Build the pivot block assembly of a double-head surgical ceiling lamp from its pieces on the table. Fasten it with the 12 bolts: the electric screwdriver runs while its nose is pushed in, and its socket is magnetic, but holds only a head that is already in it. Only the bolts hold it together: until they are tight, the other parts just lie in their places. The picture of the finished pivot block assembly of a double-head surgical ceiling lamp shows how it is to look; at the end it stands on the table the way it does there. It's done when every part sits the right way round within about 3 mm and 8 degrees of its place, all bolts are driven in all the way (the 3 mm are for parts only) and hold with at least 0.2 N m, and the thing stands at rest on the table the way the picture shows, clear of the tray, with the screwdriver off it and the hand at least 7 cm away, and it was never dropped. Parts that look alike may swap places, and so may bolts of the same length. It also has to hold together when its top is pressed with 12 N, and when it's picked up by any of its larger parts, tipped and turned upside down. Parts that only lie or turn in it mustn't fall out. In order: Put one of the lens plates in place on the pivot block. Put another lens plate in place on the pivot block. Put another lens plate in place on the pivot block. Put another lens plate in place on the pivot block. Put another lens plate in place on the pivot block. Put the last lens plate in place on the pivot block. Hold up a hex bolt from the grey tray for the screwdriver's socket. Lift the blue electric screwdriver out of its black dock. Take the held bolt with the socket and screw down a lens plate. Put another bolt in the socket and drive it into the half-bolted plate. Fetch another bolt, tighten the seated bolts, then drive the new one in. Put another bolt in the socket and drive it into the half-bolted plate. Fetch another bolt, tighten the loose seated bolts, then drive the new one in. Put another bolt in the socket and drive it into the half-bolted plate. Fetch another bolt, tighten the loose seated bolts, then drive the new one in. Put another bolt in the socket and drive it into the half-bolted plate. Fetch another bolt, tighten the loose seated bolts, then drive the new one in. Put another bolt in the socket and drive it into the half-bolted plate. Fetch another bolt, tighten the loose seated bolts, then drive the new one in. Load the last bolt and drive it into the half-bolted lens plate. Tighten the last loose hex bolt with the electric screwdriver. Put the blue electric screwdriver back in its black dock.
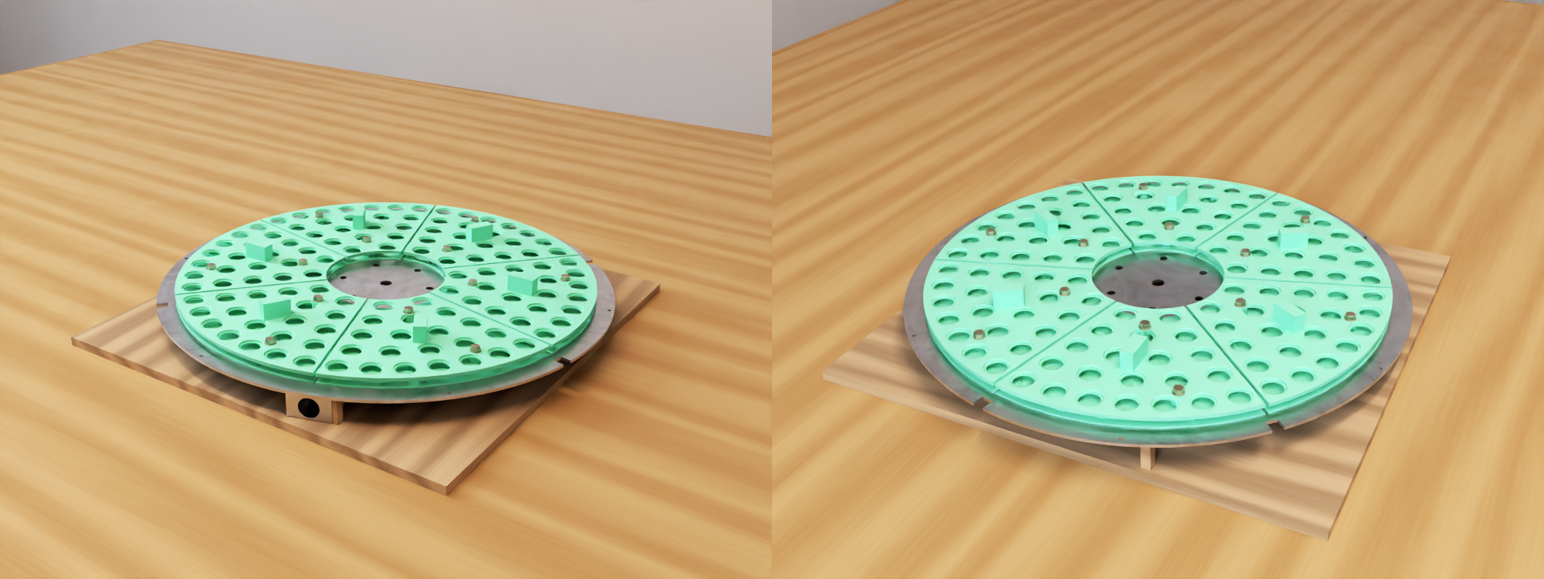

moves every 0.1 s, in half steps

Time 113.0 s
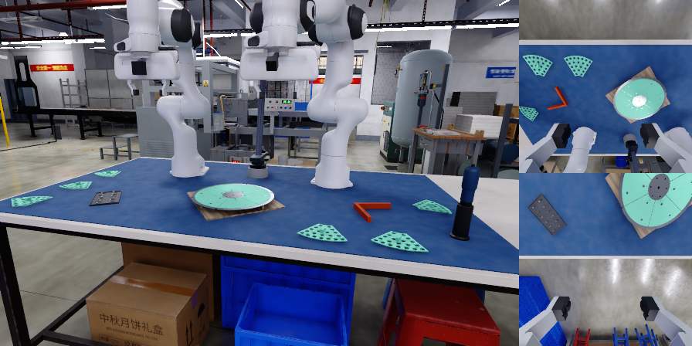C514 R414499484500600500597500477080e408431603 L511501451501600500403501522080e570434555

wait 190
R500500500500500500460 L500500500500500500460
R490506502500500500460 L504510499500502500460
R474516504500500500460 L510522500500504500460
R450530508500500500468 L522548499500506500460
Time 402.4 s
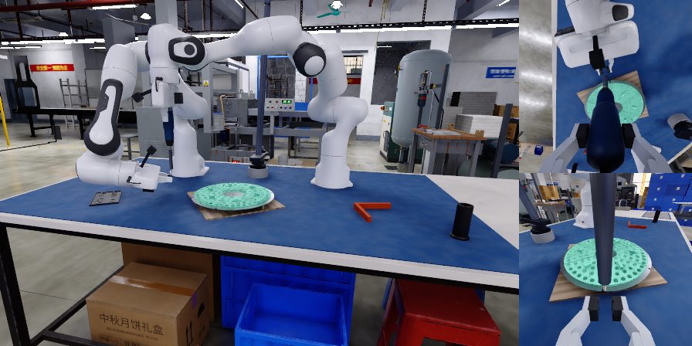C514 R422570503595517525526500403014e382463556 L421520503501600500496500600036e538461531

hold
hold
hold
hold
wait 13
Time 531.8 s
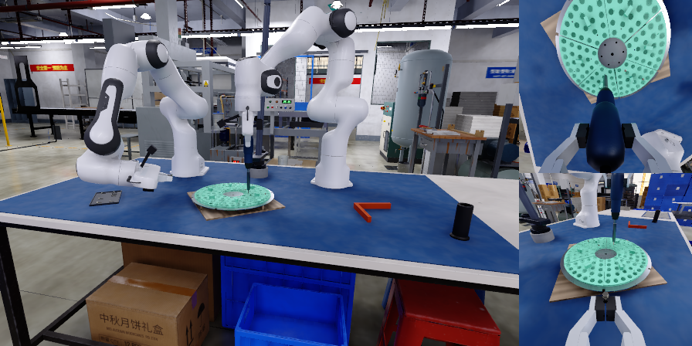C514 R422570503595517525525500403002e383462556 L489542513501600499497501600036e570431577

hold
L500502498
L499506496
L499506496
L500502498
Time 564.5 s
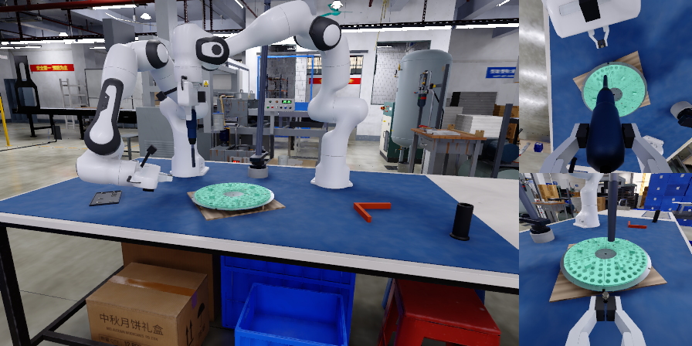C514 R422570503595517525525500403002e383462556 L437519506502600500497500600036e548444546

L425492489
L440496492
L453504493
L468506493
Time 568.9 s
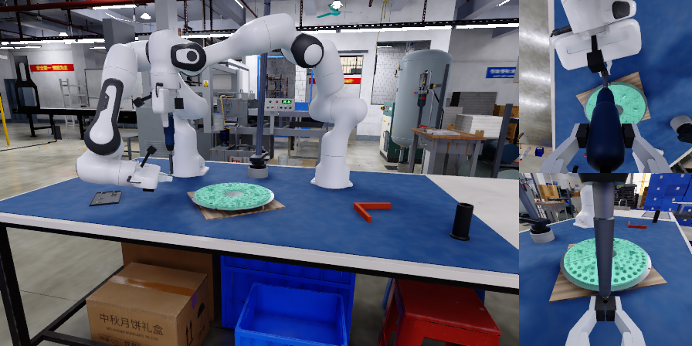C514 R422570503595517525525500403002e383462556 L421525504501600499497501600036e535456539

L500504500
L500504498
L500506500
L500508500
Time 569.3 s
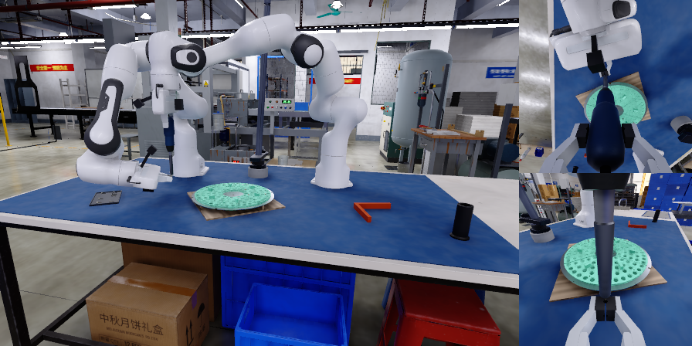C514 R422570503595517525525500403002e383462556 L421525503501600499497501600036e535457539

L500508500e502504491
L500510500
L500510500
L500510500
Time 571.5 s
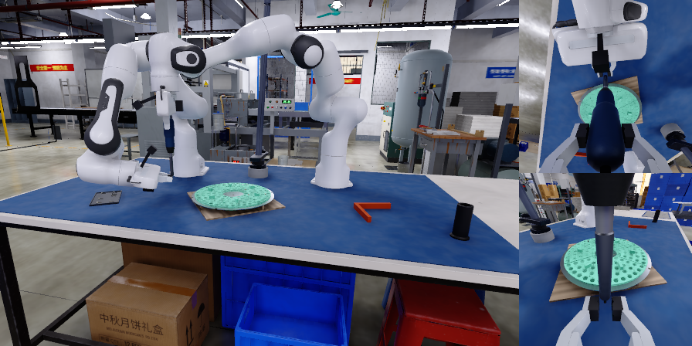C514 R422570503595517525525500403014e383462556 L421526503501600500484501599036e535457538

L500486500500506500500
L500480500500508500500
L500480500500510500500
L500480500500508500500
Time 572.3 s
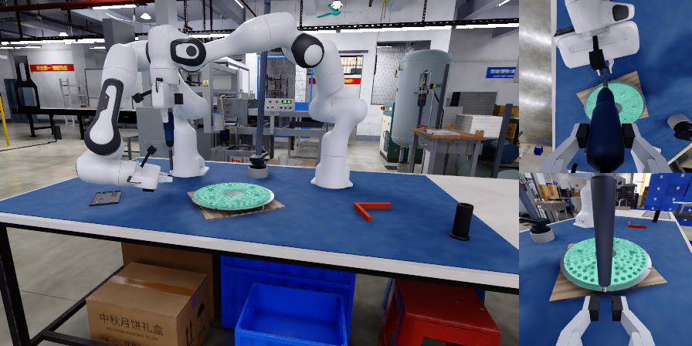C514 R422570503595517525525500403014e383462556 L421521503501600500497500600036e536456539

hold
hold
hold
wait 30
R498500499500500500496 L504498499
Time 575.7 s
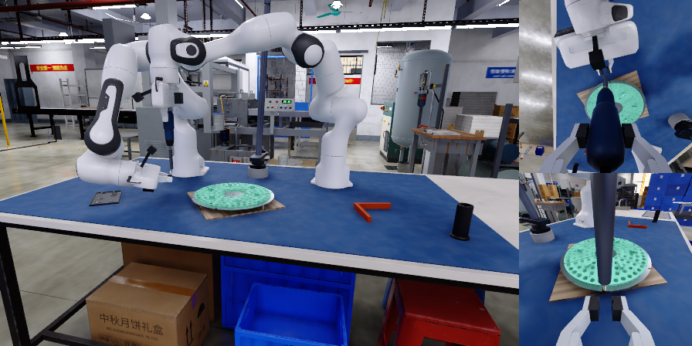C514 R422570503595517525525500403014e383462556 L421520503501600500497500600036e536456539

R487500497499500504500 L517498496
R474504494498500509500 L535498492
R454506490496498515506 L563500487
R440510492493492522500 L585506486
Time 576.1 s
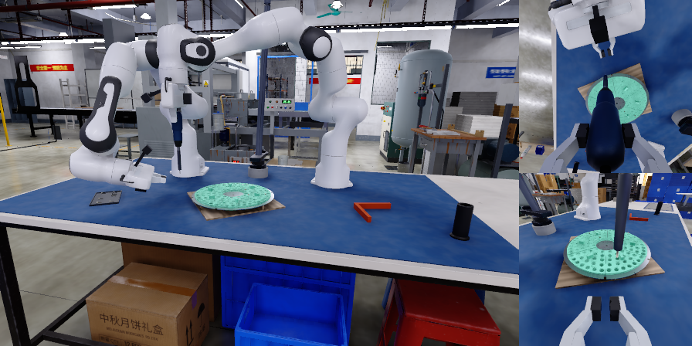C514 R415571502593526526527500404009e382462557 L431521501501600499497501600036e542451540

R441510502490486527500 L596514481500500500500
R452510514490482527500 L598522480
R456510521490480527500 L598524480
R454510522488478528500 L596524481
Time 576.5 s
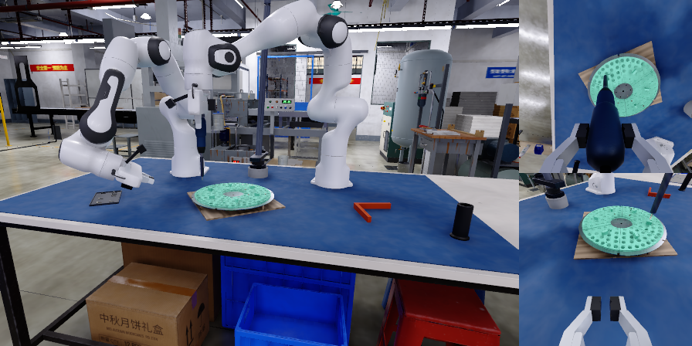C514 R403573505582546535539500408010e384458559 L452526497500600500497500600036e555441547

R454510522486476528500 L596526481
R456508521486476526500 L597528483
R454508522486478526500 L595526483
R454510522484478527500 L590524482
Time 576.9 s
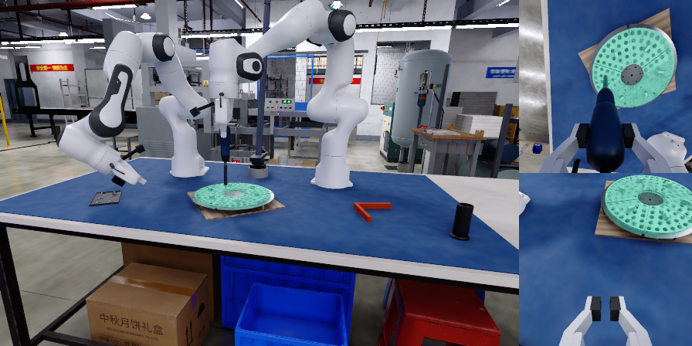C514 R393575510565564541554500416010e387454563 L473532493500600500497500600036e563435556

R456508521481478525500 L580522483
R456508521481478525500 L565522488
R456508521481478525500 L545526491
R456510521481478523500 L530528495
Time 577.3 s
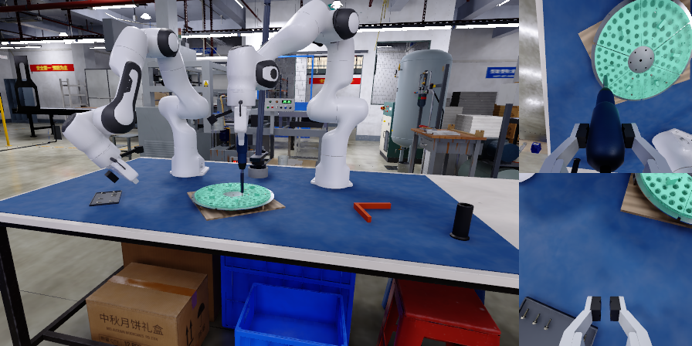C514 R383577514546579540567499426010e390448568 L485538490501600500497500600036e566434560

R456510521479478522500 L516524498
R455510519477478522500 L508516498
R455510519477476522500 L504506499
R454510522478478520500
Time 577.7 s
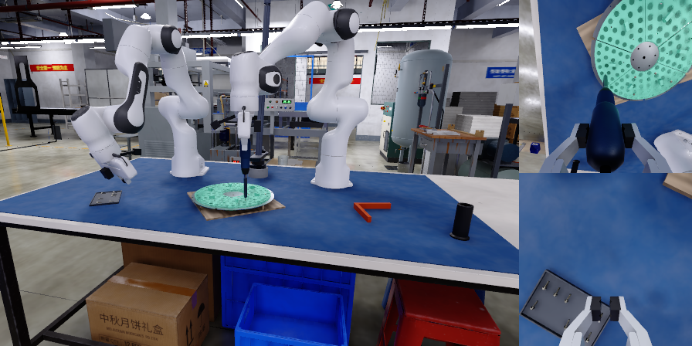C514 R375579518529590534577499436010e393444574 L487541489501600500497500600036e566434559

R454508522476478518500
R455508519476478518500
R461512516473478517500
R464518515473478515500
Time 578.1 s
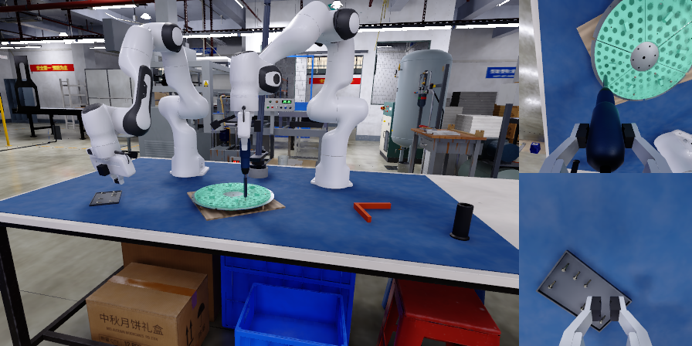C514 R364581522511598518588499452010e393441579 L487541489501600500497500600036e566434559

R472524513474480512500
R480528509478482511500
R485528508482486509500
R491522504485490506500
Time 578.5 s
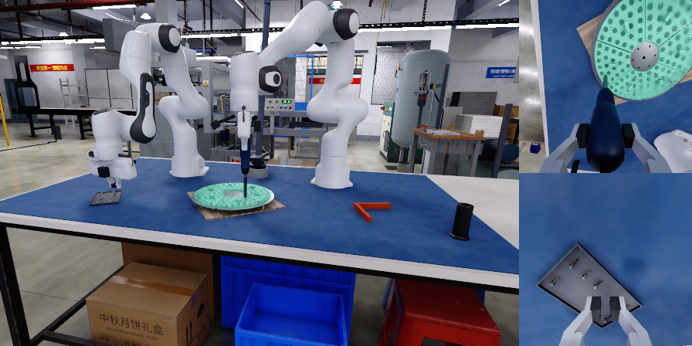C514 R360586524502600503593499463010e391442578 L487541490501600500497500600036e566434559

R495514503489494505500
R496508501493492504500
R499506502498480500500
R499502502500462500500
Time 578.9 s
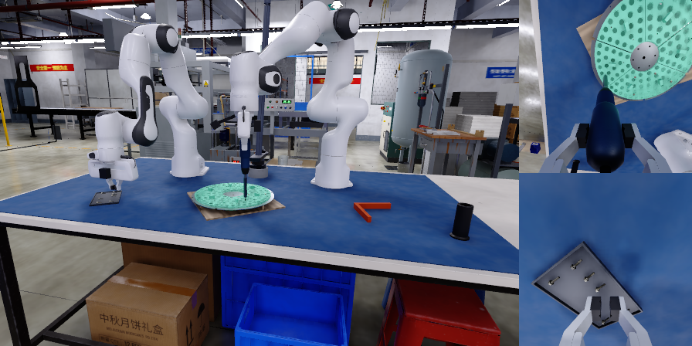C514 R360588524501600499597499475010e389443577 L487541490501600500497500600036e566434559

R500500500500440500500
R500498500500422500500
R500500500500414500500
R500500500500414500500
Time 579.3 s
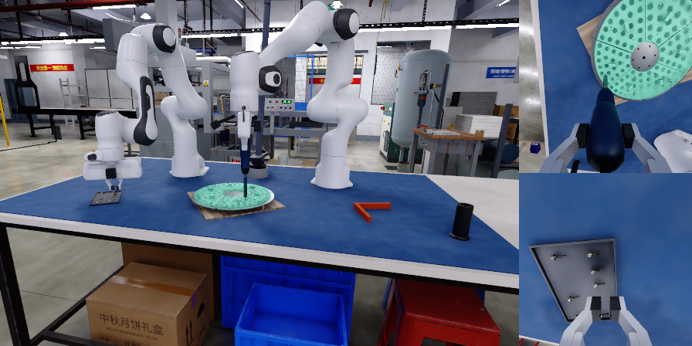C514 R360588524500600500594500534010e386443579 L487541490501600500497500600036e566434559

R500500500500416500500
R500500500500416500500
R500500500500416498500
R500500500500416498500
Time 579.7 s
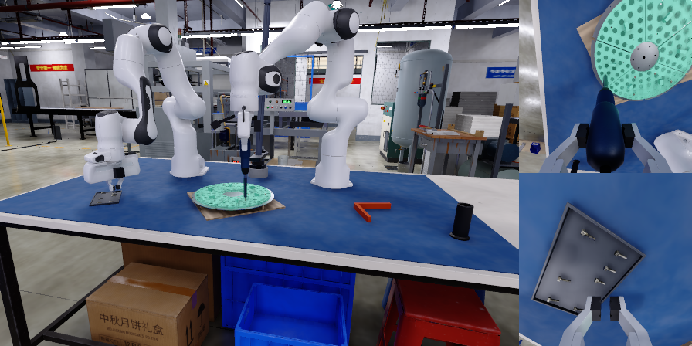C514 R360588524500600501554499584010e382443580 L487541490501600500497500600036e566434559

R498500500500414500500
R500500500500414500500
R500500500500416498500
R500500500500420498500
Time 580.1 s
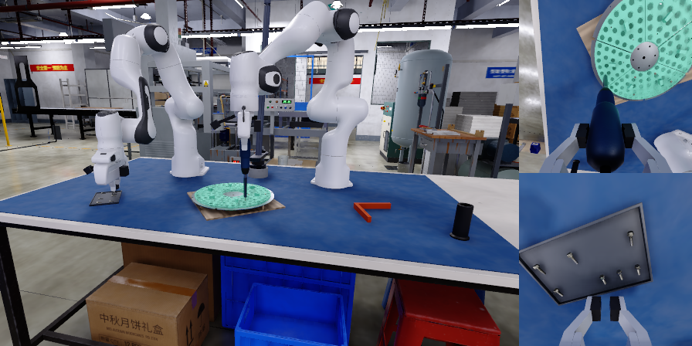C514 R360588524500600501492499600010e378443583 L487541490501600500497500600036e566434559

R500500500500438500500
R500500500500458500500
R500500500500480498500
R500500500
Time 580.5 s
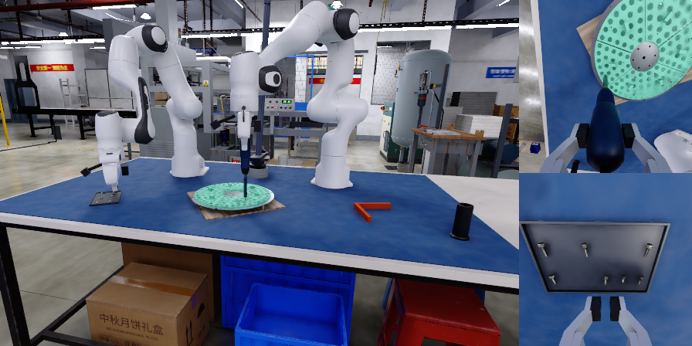C514 R360588524500600501465499594010e376444584 L487541490501600500497500600036e566434559

hold
hold
hold
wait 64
R500504500500502500500 L500502500
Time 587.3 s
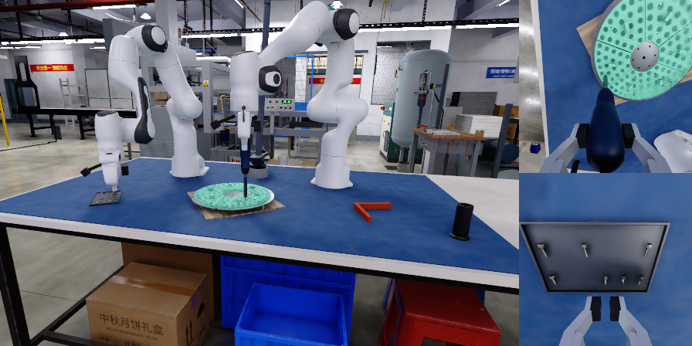C514 R360588524500600501466499594010e376444584 L487541490501600500497500600036e566434559

R500510500500506500500 L502506500
R498516500500508500500 L502508500
R498518500500506500500 L500506500
R500518500 L500504500
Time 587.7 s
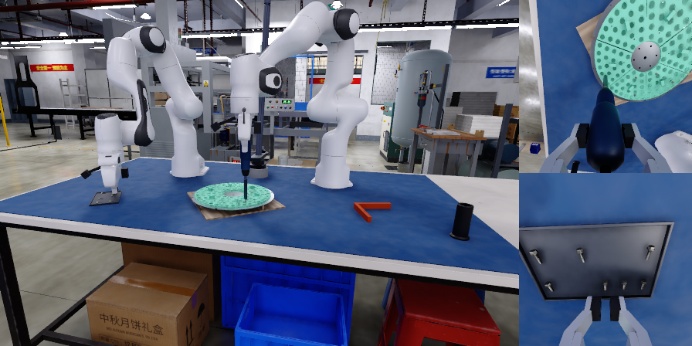C514 R360591524500600501470499595010e374445582 L487543489501600500497500600036e566434558

R502516500 L500504500
R502510500 L500502500
R500508500500502500500 L500502500
R500508500 L500502500
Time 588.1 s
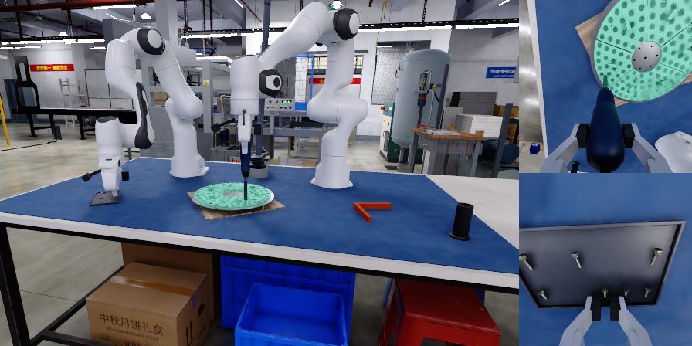C514 R360593524500600501471499596010e373447579 L487543489501600500497500600036e566434558

R500506500 L500502500
L498500500
hold
R500502500
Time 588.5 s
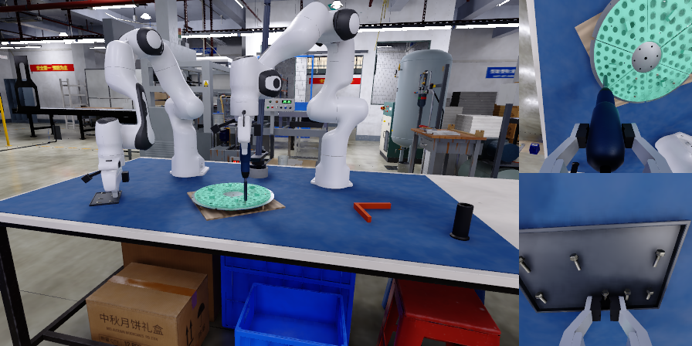C514 R360594524500600501471499596010e373448579 L487544490501600500497500600036e565434557

hold
R500500500
hold
hold
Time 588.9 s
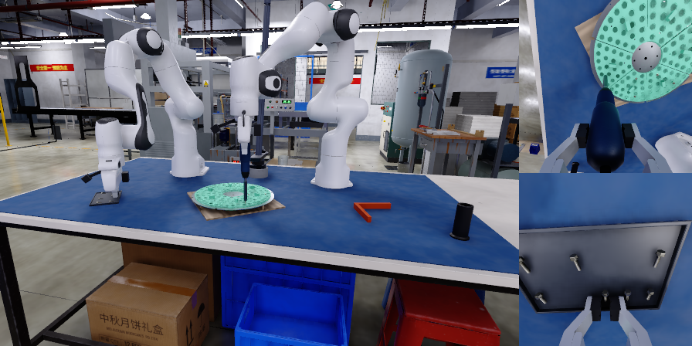C514 R360594524500600501471499596010e373448579 L487544490501600500497500600036e566434557

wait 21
R500500500500500500503
R500502500500500500503 L500500500
R500502500500500500503 L500502500
R498502500500500500495
R496500499 L500502500
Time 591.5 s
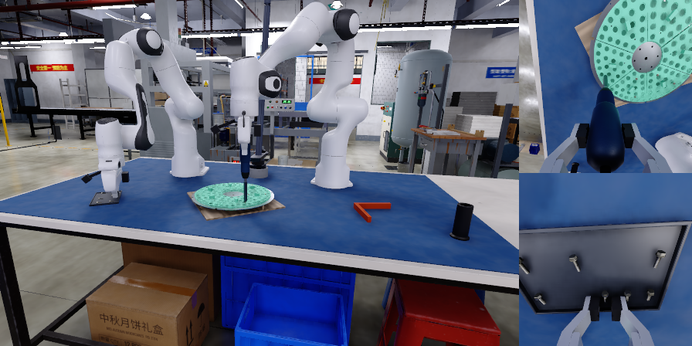C514 R360595524500600501471499596010e373448579 L487545490501600500497500600036e565434557

L500502500
R498502499 L500504500
hold
L502504500
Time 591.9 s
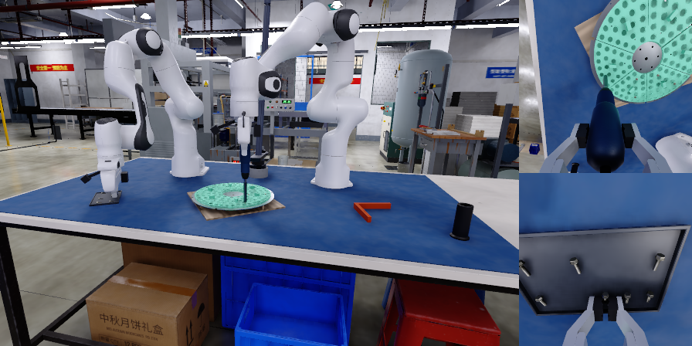C514 R359595524500600501471499596005e373448579 L487545490501600500497500600036e565435556

hold
R500502500500500500495
hold
hold
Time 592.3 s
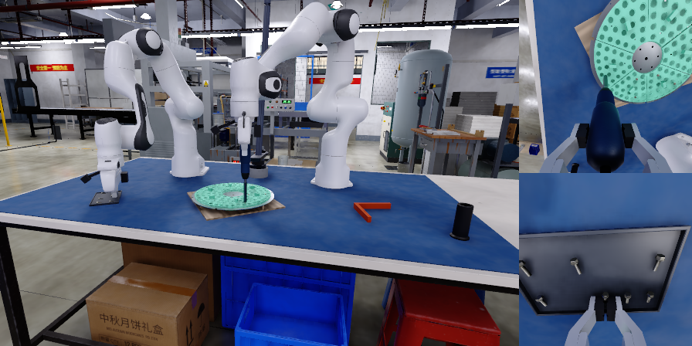C514 R359595524500600501471499596002e373448579 L487545489501600500497500600036e565435556

hold
hold
hold
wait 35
R500498502
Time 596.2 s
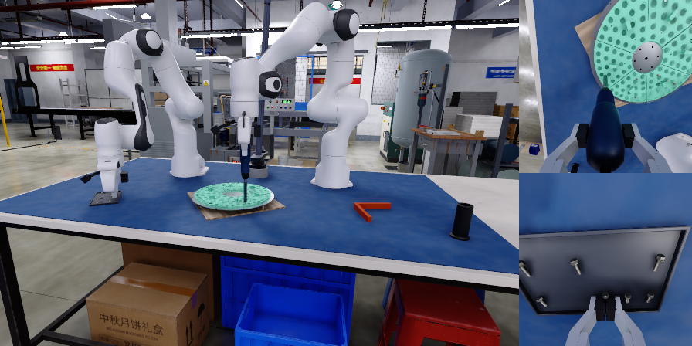C514 R359595524500600501471499596002e373448578 L487545489501600500497500600036e565435556

R500486502 L500500500
R500474500 L500498500
R500468498 L500496500
R500472500500504500500
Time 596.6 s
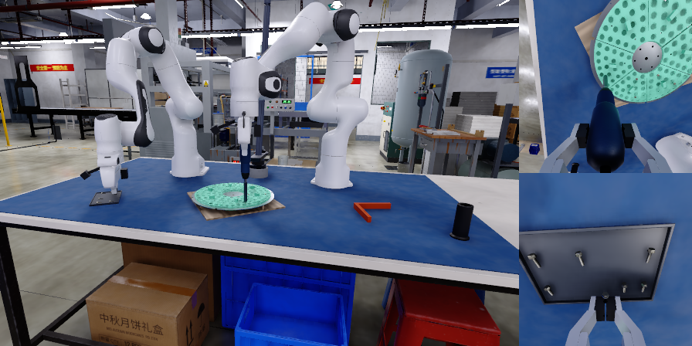C514 R359591524500600501471499596002e375445582 L487545489501600500497500600036e565435557

R500484500500522500500 L500496500
R500496500502544500500
R502500500502570500500 L502498500
R500500500500590500500
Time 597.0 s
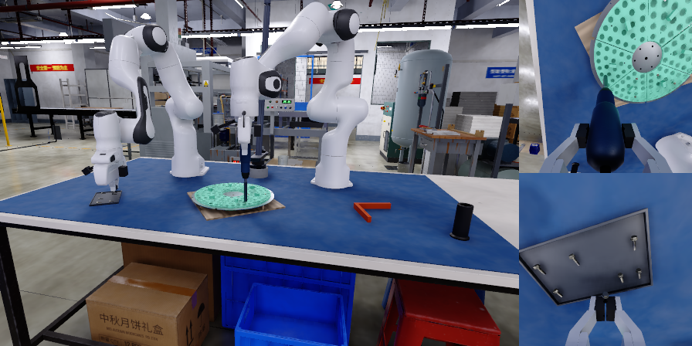C514 R359588524501600501503499600002e377444583 L487545490501600500497500600036e565434557

R500500500500596502500 L500500500
R500500500500596502500 L500502500
R500498500500596502500 L500504500
R500500500500596500500
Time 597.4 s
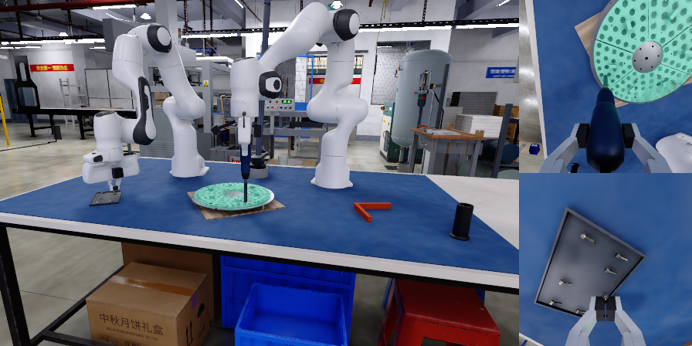C514 R359588524501600500570499571002e382443580 L487545489501600500497500600036e565435556

R500500498502596500500 L500502500
R500500500502598501500
R500498500500598502500
R502498500500590502500
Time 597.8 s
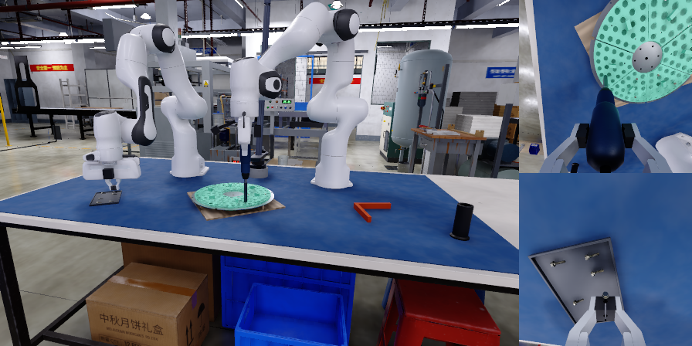C514 R359588524501600500600499504002e386443578 L487545489501600500497500600036e565435556

R500500500502568500500
R502500500502546500500
R508496498506526499500
R519488495512512497500
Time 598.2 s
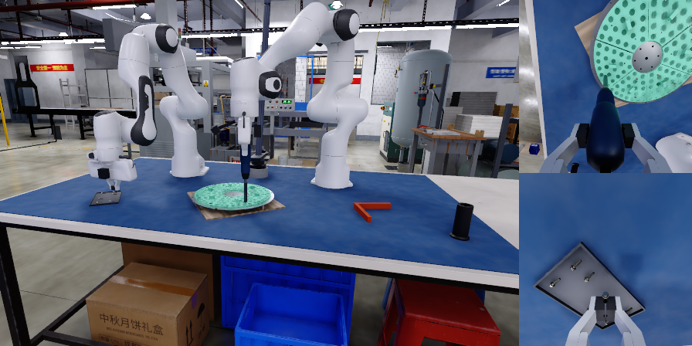C514 R360588524502600501594499465002e389443577 L487545489501600500497500600036e565435556

R533480490519512493500
R542474488524518490500
R548474484530520487500
R548478484529520485500
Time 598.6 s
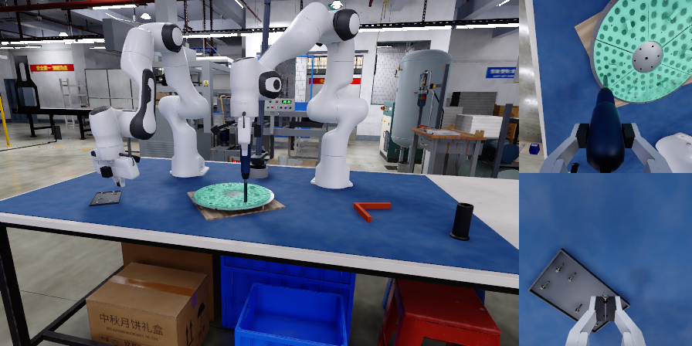C514 R366583522508599514589499455002e393441578 L487545489501600500497500600036e565435556

R548484484529522483500
R548486484527522483500
R547488482526522481500
R547490482526522479500
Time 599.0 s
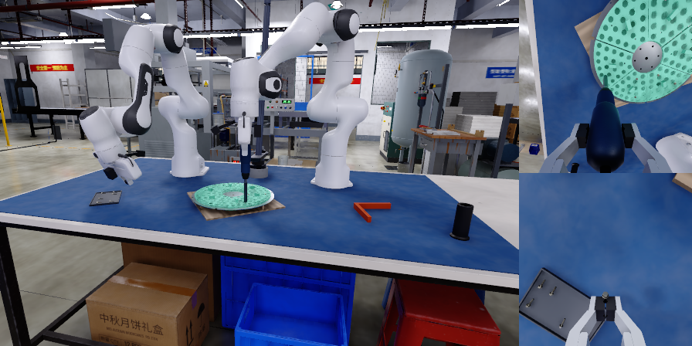C514 R378580518525591533579500439002e394443574 L487545489501600500497500600036e565435556

R547492482525522477500
R547492482523522478500
R547490482523522476500
R549490482522524474500
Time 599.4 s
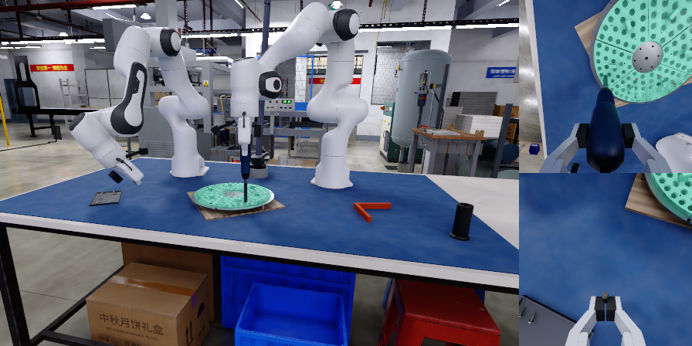C514 R387578514542581541569500428002e392448568 L487545489501600500497500600036e565435556

R547490480521524474500
R547490480521524474500
R546488478518524473500
R546490478516524471500
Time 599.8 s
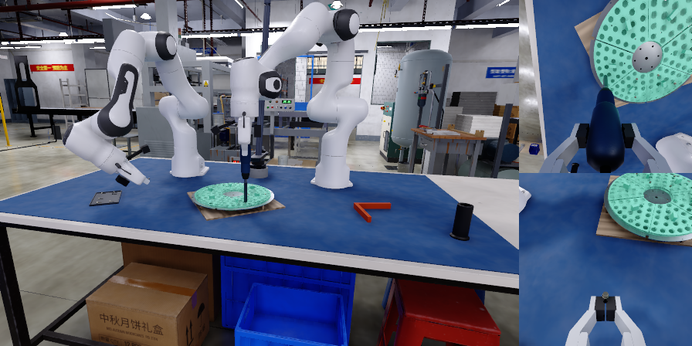C514 R398575509566562543554501416002e389453563 L487545489501600500497500600036e565435556

R546490478515524470500
R547490480515524470500
R547490480513524470500
R545490481511524470500
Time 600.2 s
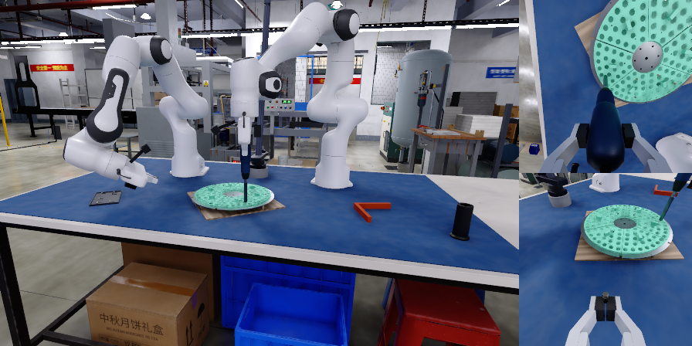C514 R409573505583543535539501408002e385458559 L487545489501600500497500600036e565435556

R543490483509522471500
R542488488508518473500
R543490498506512476500
R536494504505506480500e502510491
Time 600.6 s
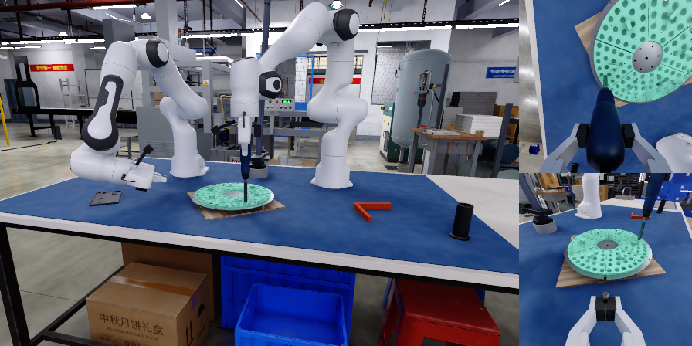C514 R418570502594523526527500404002e383461557 L487545489501600500497500600036e565435556

R526498506503502487500
R515498504502500493500
hold
hold
